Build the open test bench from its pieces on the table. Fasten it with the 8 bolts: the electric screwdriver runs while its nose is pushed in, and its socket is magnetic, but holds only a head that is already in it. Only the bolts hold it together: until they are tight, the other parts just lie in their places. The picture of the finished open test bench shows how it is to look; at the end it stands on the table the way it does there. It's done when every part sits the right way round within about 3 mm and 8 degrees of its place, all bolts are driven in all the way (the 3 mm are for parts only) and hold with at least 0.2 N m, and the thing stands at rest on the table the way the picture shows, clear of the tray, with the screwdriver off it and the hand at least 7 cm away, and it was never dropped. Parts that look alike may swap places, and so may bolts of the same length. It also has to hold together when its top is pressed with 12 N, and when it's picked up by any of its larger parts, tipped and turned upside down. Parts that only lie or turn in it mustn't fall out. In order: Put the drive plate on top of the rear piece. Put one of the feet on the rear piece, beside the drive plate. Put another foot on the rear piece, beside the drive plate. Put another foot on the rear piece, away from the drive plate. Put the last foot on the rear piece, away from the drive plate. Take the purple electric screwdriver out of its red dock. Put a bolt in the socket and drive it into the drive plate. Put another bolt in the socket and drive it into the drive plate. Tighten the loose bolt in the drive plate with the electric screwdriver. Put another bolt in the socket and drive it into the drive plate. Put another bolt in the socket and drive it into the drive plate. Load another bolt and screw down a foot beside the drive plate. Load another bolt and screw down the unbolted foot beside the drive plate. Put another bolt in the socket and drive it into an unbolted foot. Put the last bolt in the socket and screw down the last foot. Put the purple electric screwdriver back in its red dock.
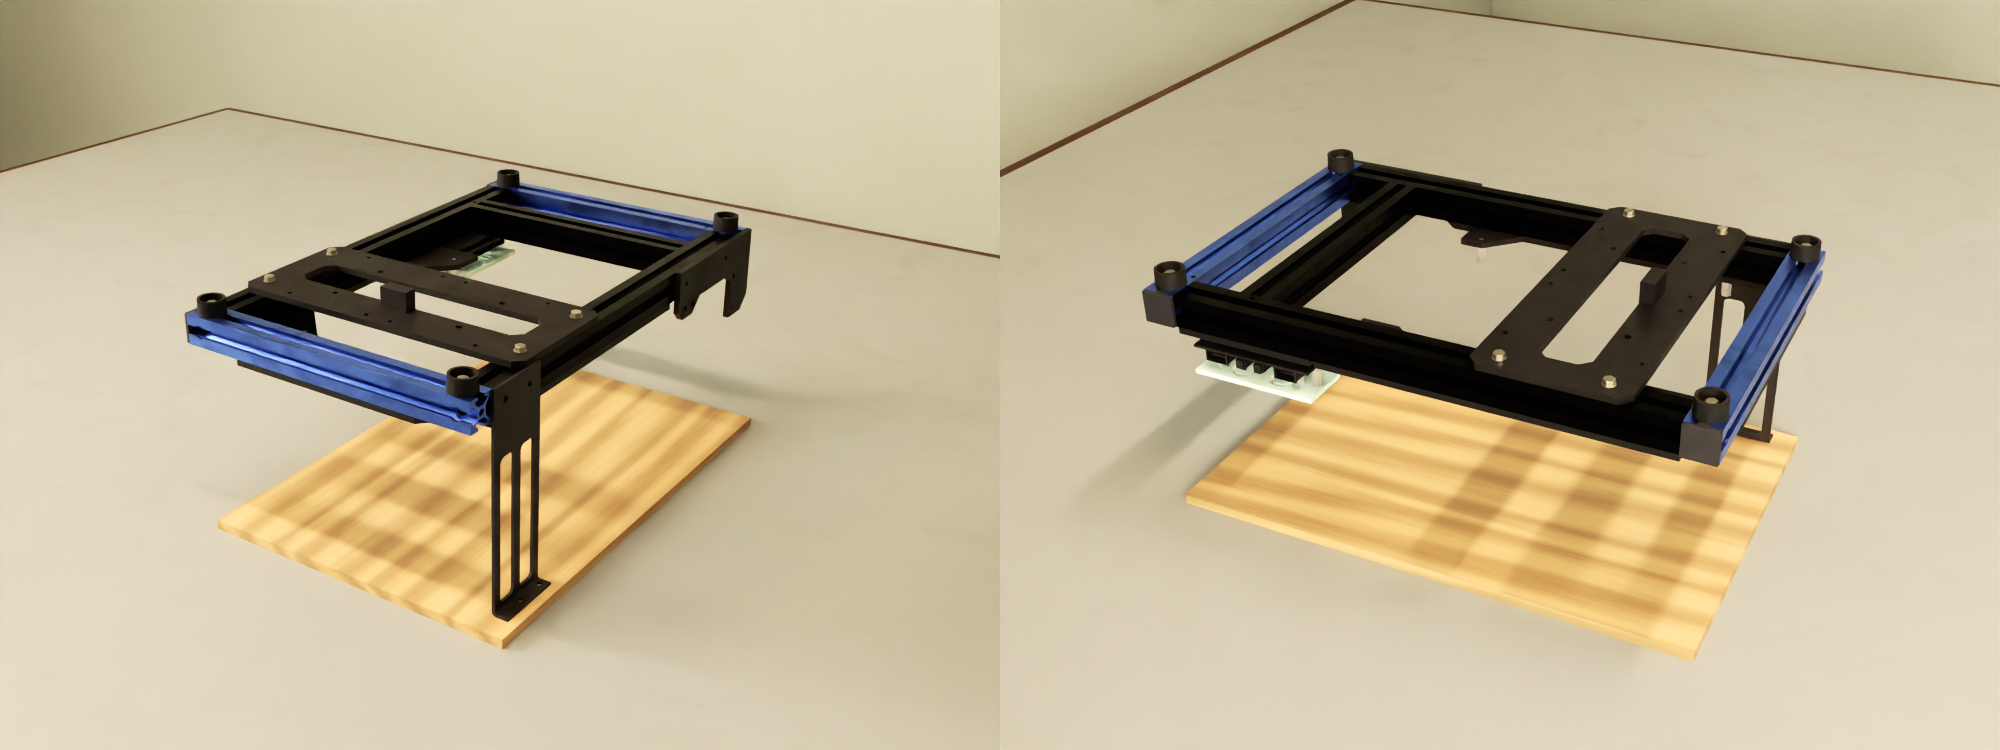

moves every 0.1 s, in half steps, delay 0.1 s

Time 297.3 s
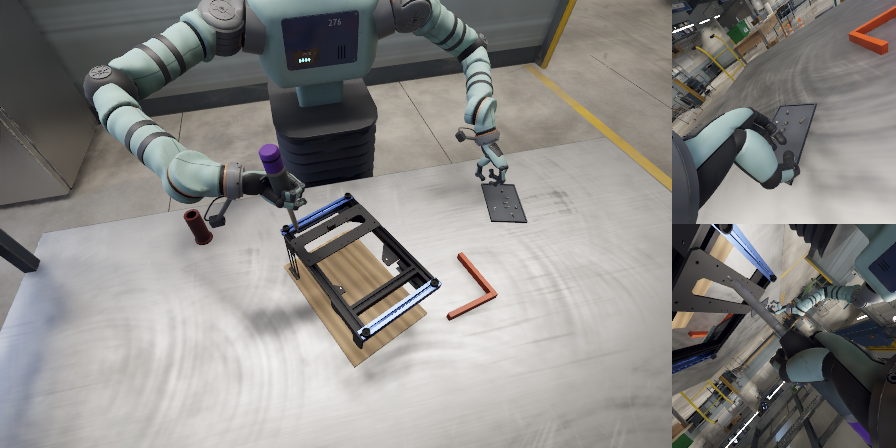C551 R482610351581517444555511583000t531555585i516528562m505527562e387585408 L603676428486597482430503571006t515473590i515448592m506463562e604622525

R502510500m499513485 L569514517507496496500
R500506502 L548508512505496497500
R498502502500500502500 L526502508
hold
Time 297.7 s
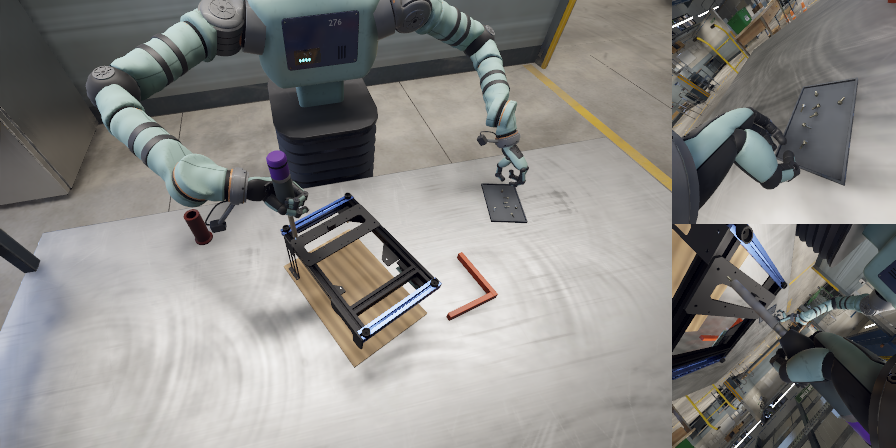C551 R483614349581520444553519583000t531555586i516528562m504527562e388585407 L621681432489599487427501569006t515473590i515448592m506463562e608617524

L500498502500500498500
hold
hold
Rm501513485
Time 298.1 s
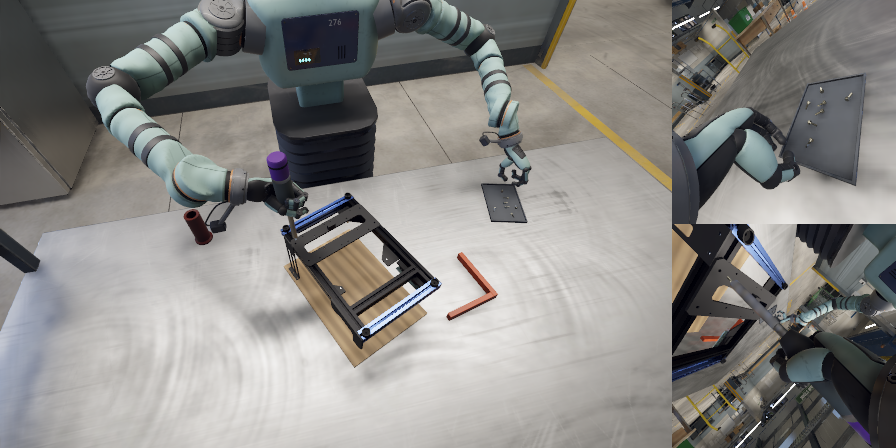C551 R483614349581520444553519583000t531555586i516528562m504527562e388584407 L622681432490599488427501568006t515473590i515448592m506463562e608617524

hold
hold
Rt497508495
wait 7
Rm499513485
hold
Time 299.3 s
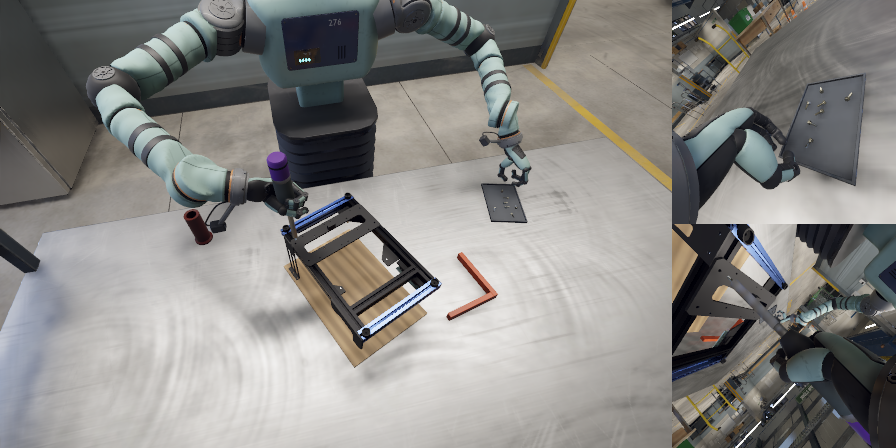C551 R483614349581520444553519583000t531555585i516528562m505527562e388584407 L622681432490599488427501568006t515473590i515448592m506463562e608617524

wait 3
Ri501508479
Rt498507495
Rm501513485
hold
hold
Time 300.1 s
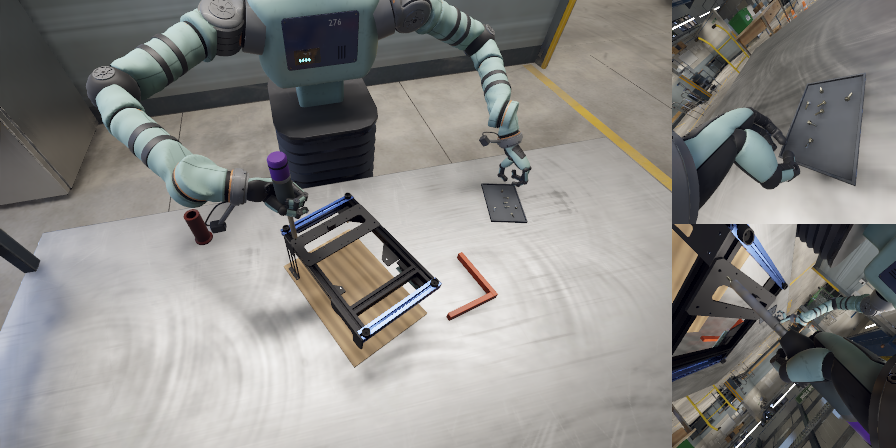C551 R483614349581520444553519583000t531555585i516528562m505527562e388584407 L622681432490599488427501568006t515473590i515448592m506463562e608617524

Rt498507496
hold
hold
hold
Ri502508479
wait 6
R497498503m499513485
R496500501
